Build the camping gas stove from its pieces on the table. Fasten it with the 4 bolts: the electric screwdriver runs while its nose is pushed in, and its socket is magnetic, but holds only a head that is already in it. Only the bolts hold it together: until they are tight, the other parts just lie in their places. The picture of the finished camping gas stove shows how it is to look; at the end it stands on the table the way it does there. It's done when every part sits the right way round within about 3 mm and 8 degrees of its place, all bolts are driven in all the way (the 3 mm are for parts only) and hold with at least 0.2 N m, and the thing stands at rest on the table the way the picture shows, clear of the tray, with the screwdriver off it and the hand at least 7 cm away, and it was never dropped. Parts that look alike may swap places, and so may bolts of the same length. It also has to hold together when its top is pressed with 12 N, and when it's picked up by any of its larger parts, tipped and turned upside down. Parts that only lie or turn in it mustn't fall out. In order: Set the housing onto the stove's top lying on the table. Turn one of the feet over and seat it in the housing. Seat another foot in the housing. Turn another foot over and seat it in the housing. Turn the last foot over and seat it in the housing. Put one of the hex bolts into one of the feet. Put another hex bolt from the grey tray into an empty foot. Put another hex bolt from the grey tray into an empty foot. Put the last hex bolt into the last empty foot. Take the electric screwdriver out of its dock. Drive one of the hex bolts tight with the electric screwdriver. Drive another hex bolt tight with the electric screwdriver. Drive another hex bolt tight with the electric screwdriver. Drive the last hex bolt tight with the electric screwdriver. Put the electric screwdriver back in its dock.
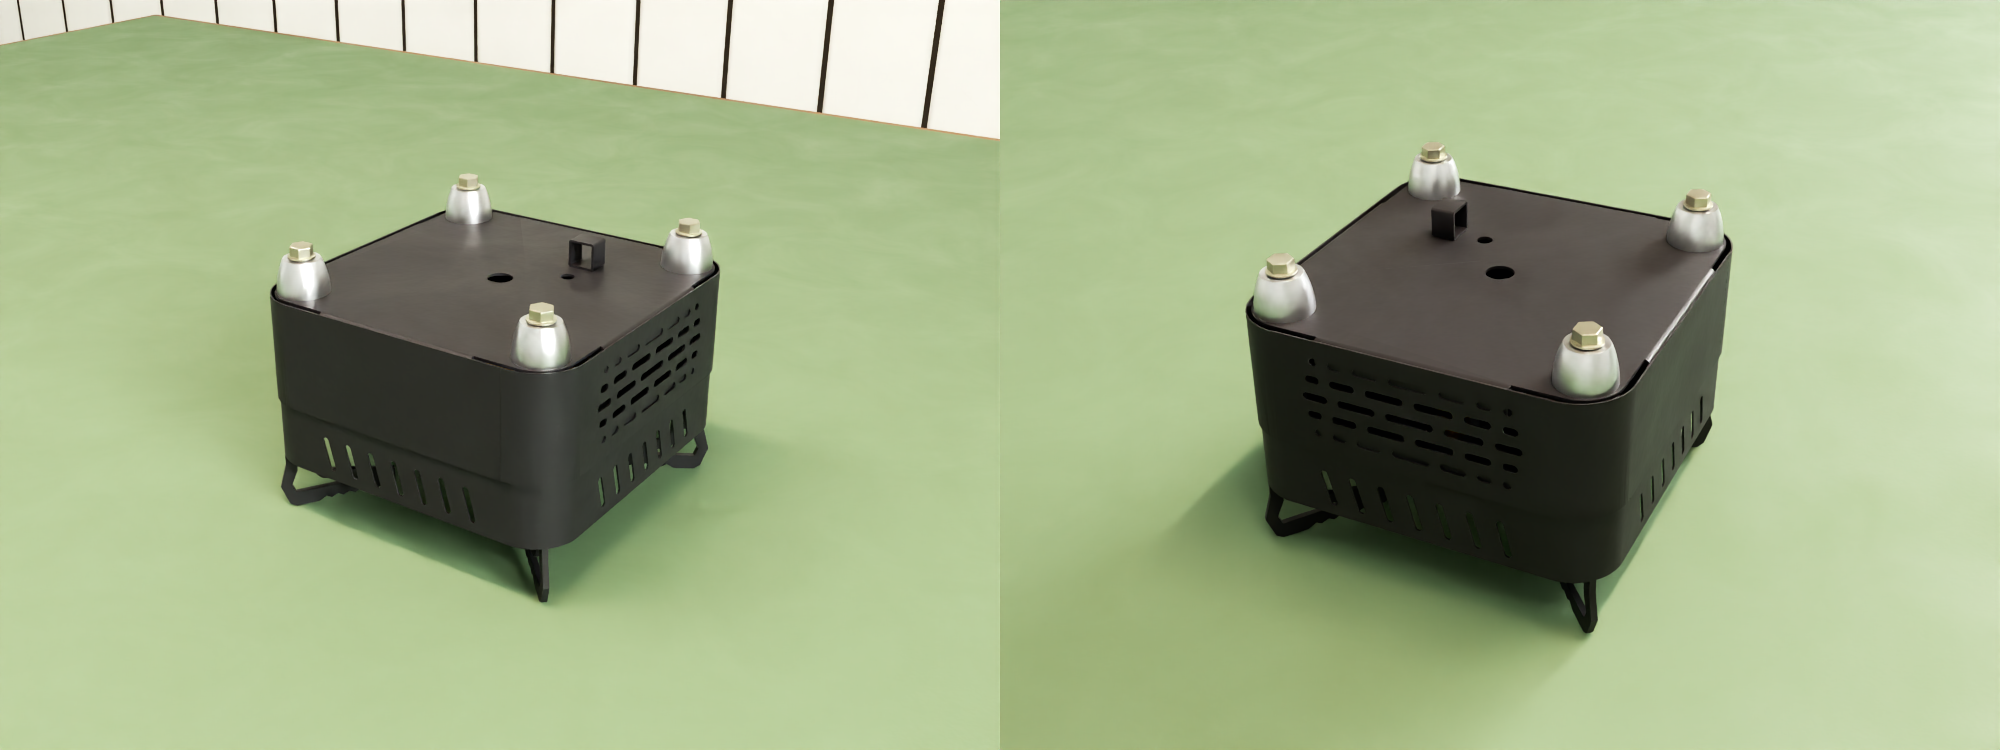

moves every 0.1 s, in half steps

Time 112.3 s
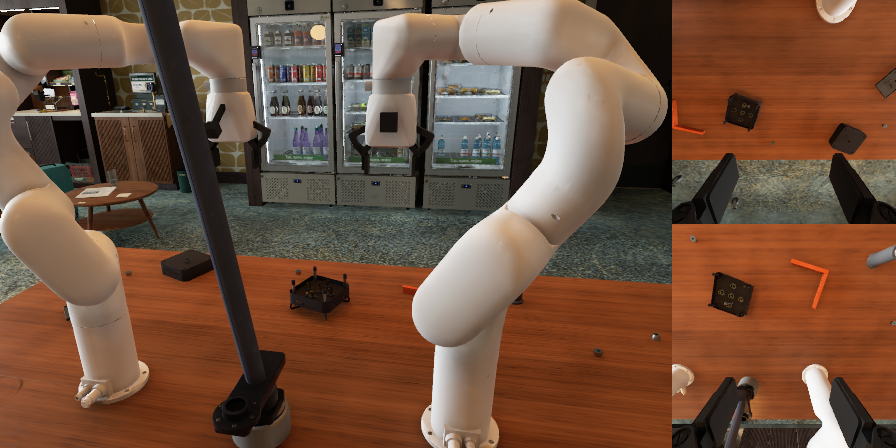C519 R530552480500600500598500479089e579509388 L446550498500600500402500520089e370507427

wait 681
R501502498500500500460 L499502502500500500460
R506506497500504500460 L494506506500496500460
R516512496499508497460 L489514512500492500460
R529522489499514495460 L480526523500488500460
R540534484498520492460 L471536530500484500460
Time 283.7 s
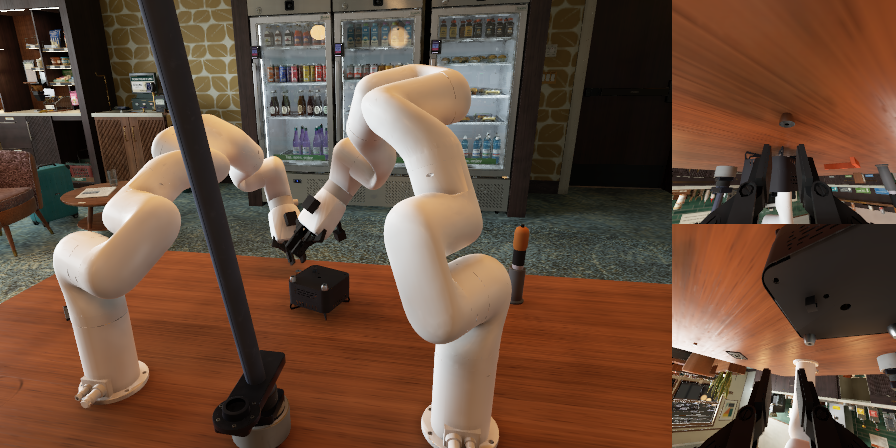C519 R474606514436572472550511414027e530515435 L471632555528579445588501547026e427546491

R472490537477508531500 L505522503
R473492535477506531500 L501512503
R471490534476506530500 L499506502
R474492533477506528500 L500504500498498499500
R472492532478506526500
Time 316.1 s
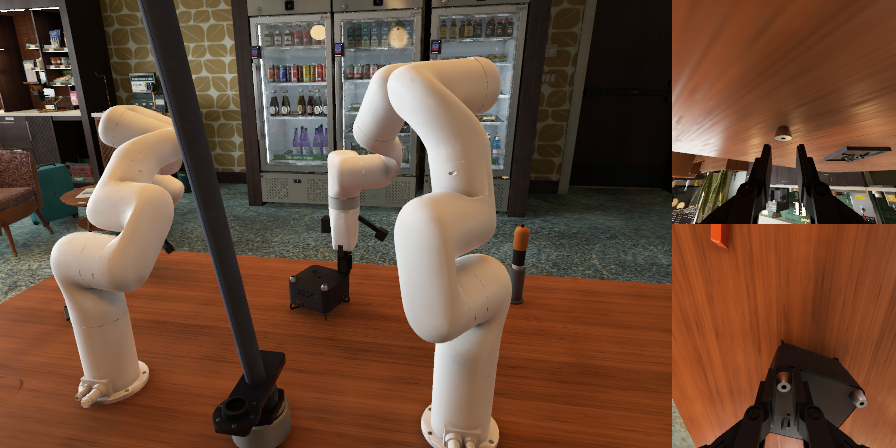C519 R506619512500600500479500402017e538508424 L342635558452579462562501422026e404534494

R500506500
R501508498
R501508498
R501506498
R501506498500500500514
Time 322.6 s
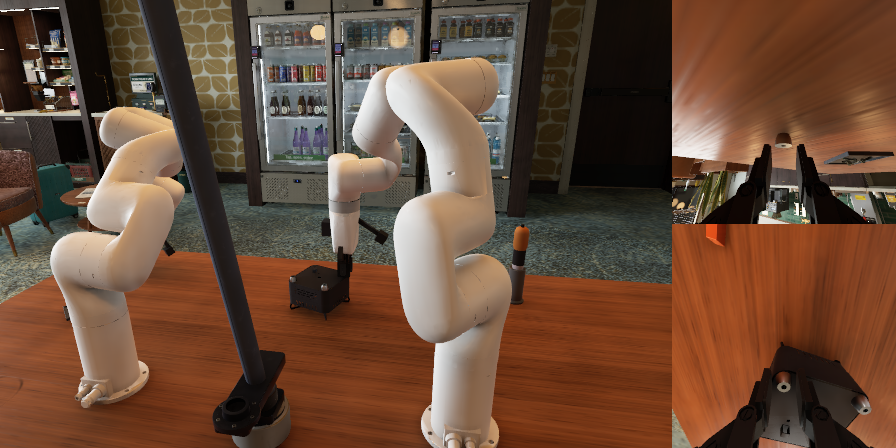C519 R506621511500600500479500402026e538508425 L342638558452579462562501422026e404535494

L498508499
L499502502
hold
L500500500
L500500500500500500485
hold
L500500500
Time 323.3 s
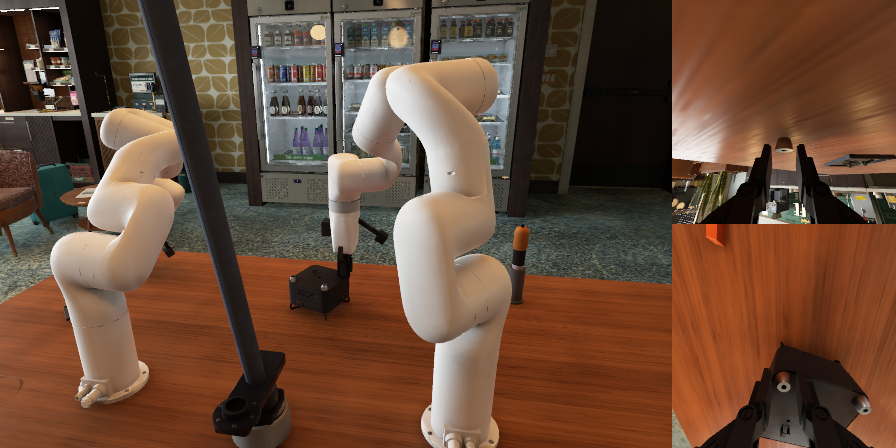C519 R506621511500600500479500402026e538508425 L342638558452579462562501422024e404536495

hold
hold
hold
hold
L500500500500500500490
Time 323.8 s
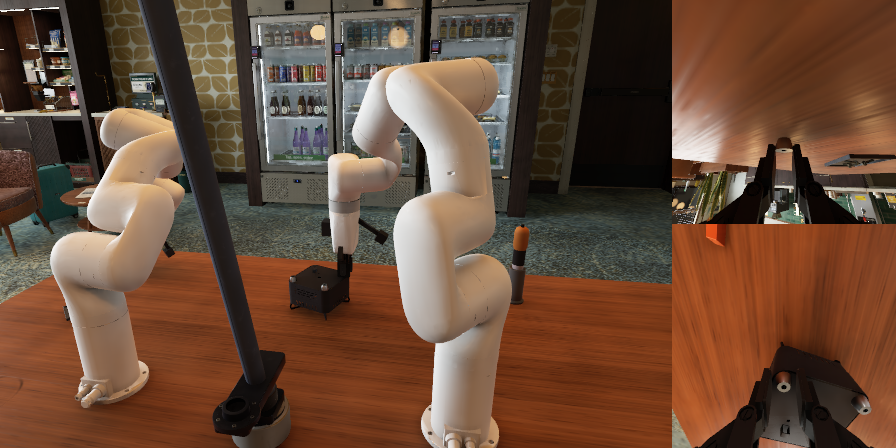C519 R506621511500600500479500402026e538508425 L342638558452579462562501422017e404536495

hold
hold
hold
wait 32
R500498500 L500496500
R500492500 L500490500
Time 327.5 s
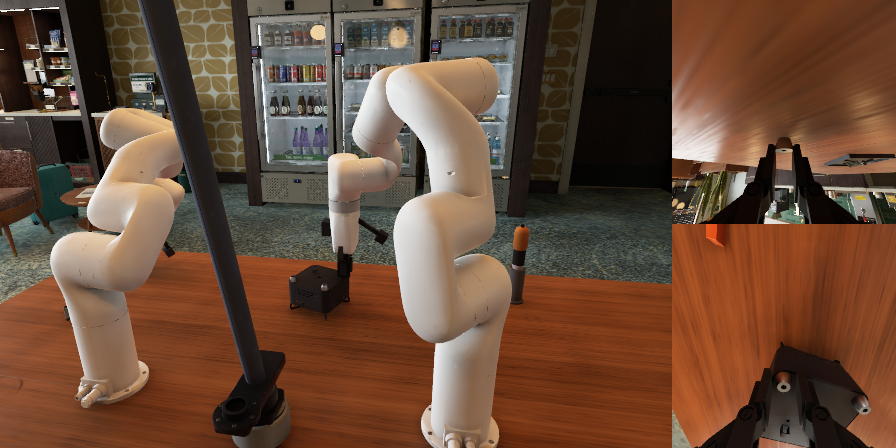C519 R506621511500600500479500402026e538508425 L342638558452579462562501422017e404536495

R499482502 L501482498
R497474501499498502500 L505474496499500497500
R492470502499494506500 L513470494498498492500
R487468506496490511500 L524468491496494486500
R479474509494486518500 L536470486495492481500
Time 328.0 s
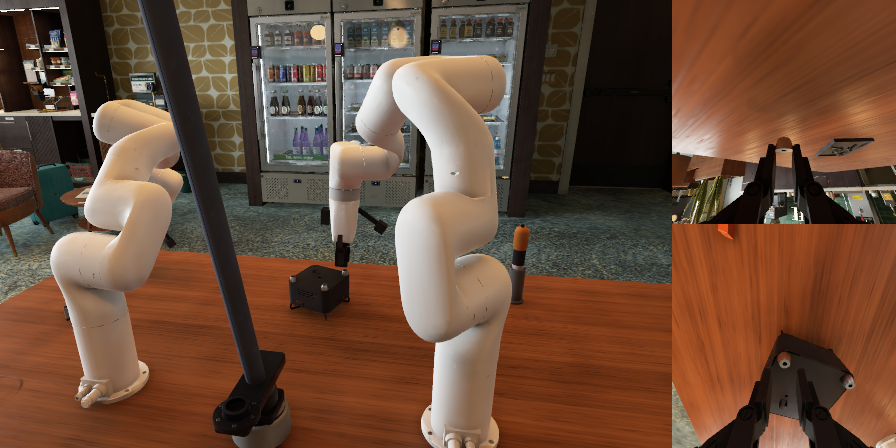C519 R504613512494600498484497401026e540507423 L346631556458582460564495423017e403531492

R474482508492484521500 L548474482493490475500
R469486510493482524500 L557482478492490470500
R467490513493480528500 L561486475491488467500e489488491
R466492515493478528500 L562488473492486465500
R466494515495478529500 L564488473492486465500
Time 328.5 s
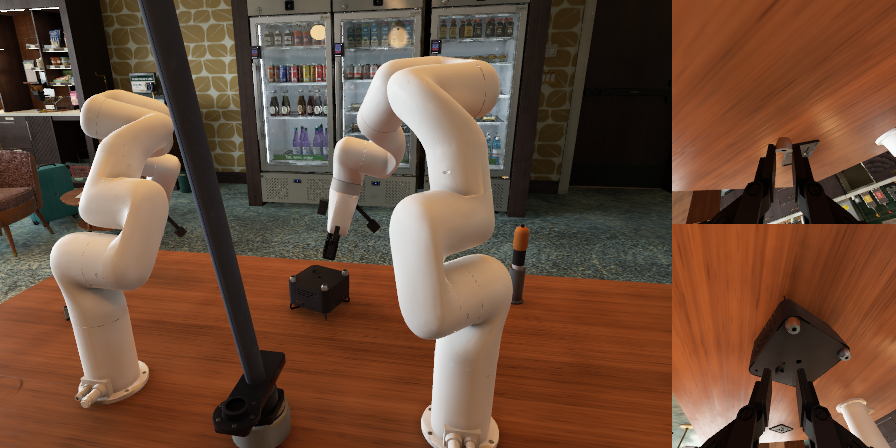C519 R495610515472595488505489401026e539509428 L362626550487587452567472431017e399527488

R464490514496480530500 L564486473493488464500
R469492514496480530500 L565488475493488464500
R464492514497480533500 L564488473493486464500
R467492513498482531500 L564488473493486464500
R467490513500482532500 L563486474494486462500
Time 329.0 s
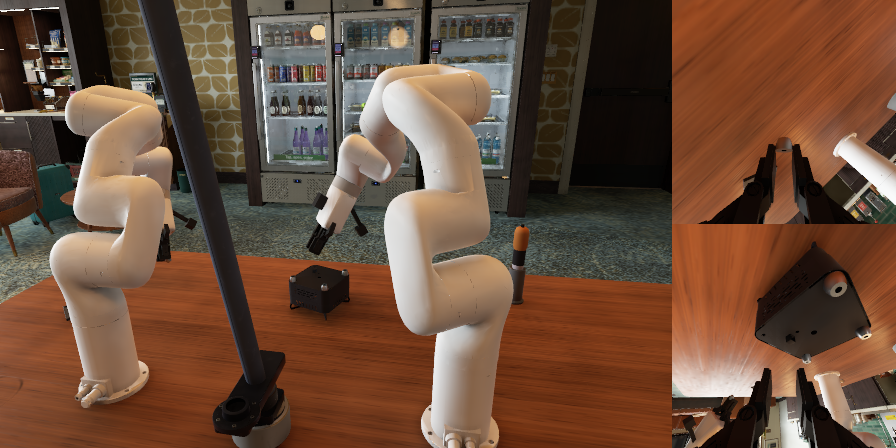C519 R486608519449583478527492404026e538513436 L379622543521583448561447441017e394523485

R467492513500482532500 L565486475496488463500
R470494515500484532500 L564486473496486463500
R469492514501484533500e498524536 L563484474497486466500
R468490516503484534500 L562488473497486466500
R466494515503486534500 L566488474498486464500
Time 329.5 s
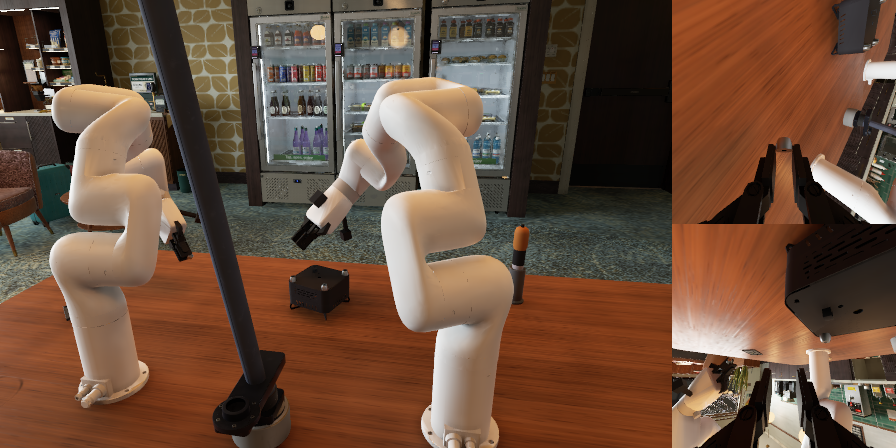C519 R476605523430565470543504410026e538520446 L397618536552569450547428449017e391520481

R467494513503488534500 L563488474498486464500
R467492513505488535500 L562486476498486464500
R469492514505488535500 L562486473498484464500
R469492514506490534500 L559486474500484465500
R468490511506492534500 L559484474501484466500
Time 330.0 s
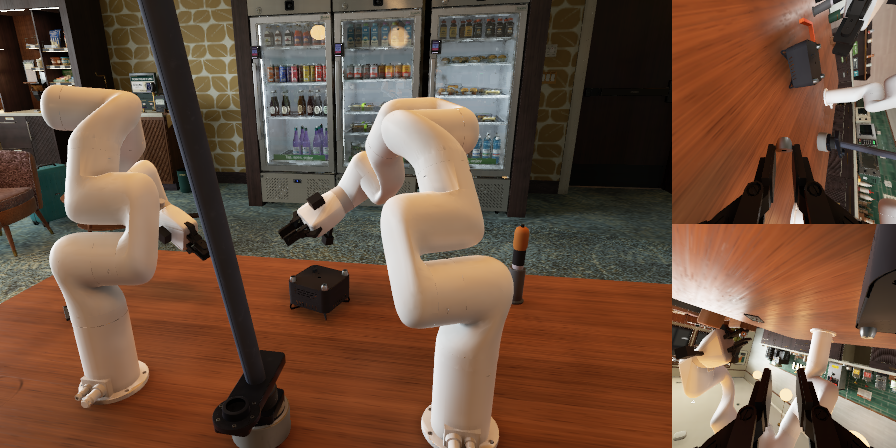C519 R467603527417543464548523416026e540528456 L414614529577547458527415454017e388517478

R467492509507492532500 L562486473500484465500
R465498505506494526500 L562484476500482465500e504494493
R463500499504496521500 L562486476500482465500
R467502497503498515500 L564484477501482466500
R472504496 L561484478500484468500
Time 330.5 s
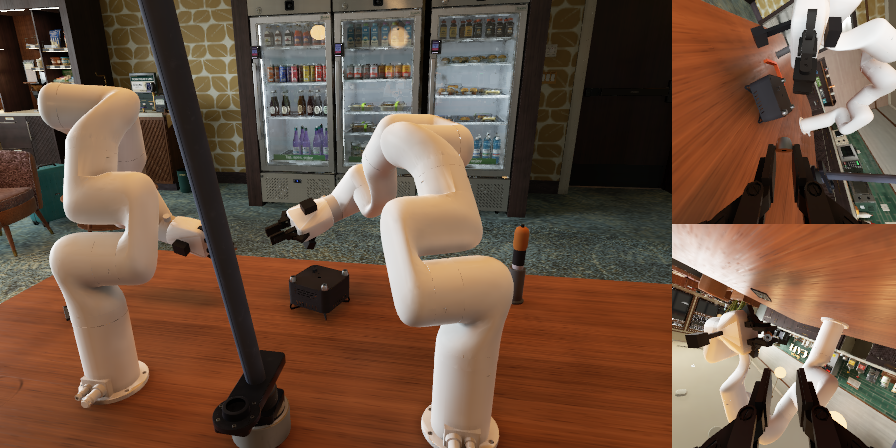C519 R458603527412527462546536419026e540535461 L431609523594520472506410457017e389516476

R481504493501500503500 L558484483500486472500
R483504493 L555486488500486477500
R492506498 L547488495501490482500
L540490498501494487500
L529494503500496493500
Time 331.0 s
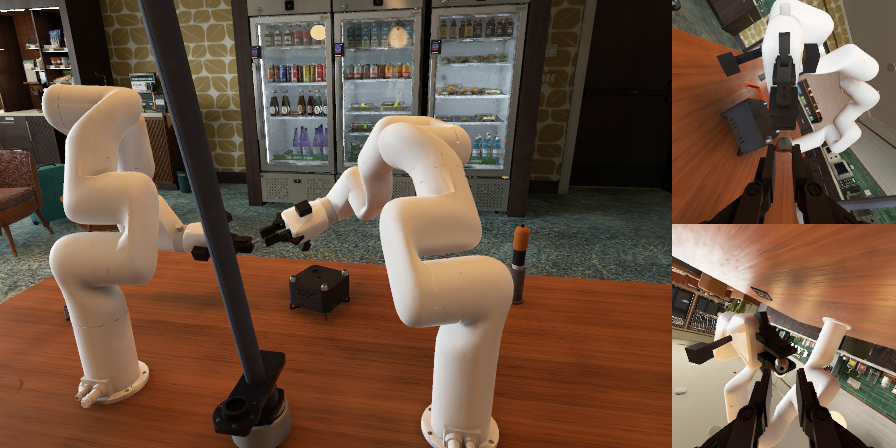C519 R455603526412526461546536419026e539536461 L443606521598503480494410456017e390516476

L519496504
L510498503
L503498502
hold
hold
hold
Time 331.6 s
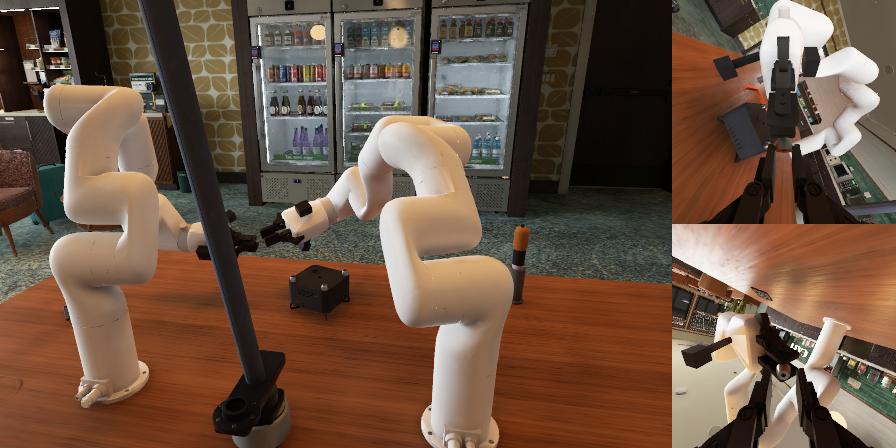C519 R456603526412526462546536419026e539536461 L445606522598503481494410456017e391516476

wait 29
R497500498
R493500496
R487502495
R483502493
R483504493
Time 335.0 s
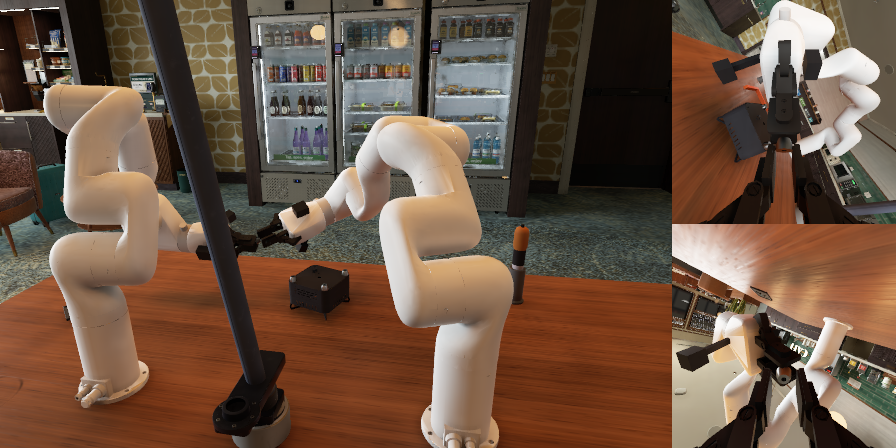C519 R453604525412526461546536419026e538535461 L445606522598503481494410456017e391516476

R487502495
R494502499
R497502498498498499500
hold
R500500500500500500485
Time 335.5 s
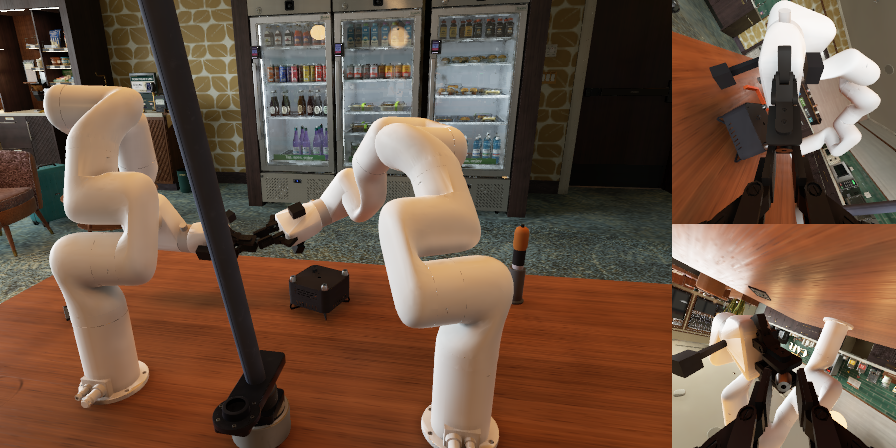C519 R451604524412527461547536419026e537536461 L445606522598503481494410456017e391516476

hold
hold
hold
hold
hold
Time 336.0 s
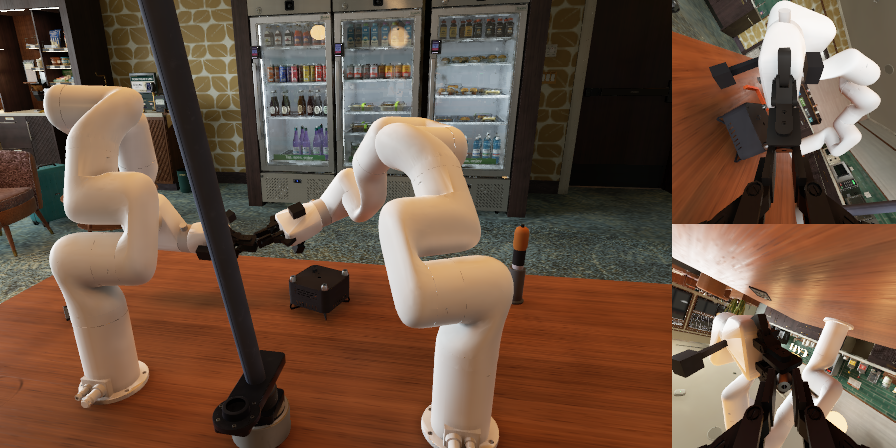C519 R451604524412526461547536419017e537536461 L445606522598503481494410456017e391516476

hold
hold
R500500500500500500490
hold
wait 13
L500500500500500500514
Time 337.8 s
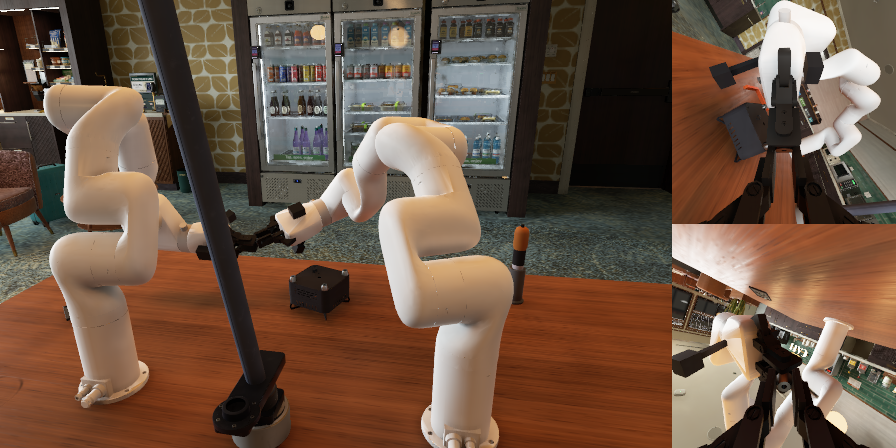C519 R451604524412526461547536419016e537536461 L445606522598503481494410456017e391516476

L500500500500500500509
hold
hold
hold
hold
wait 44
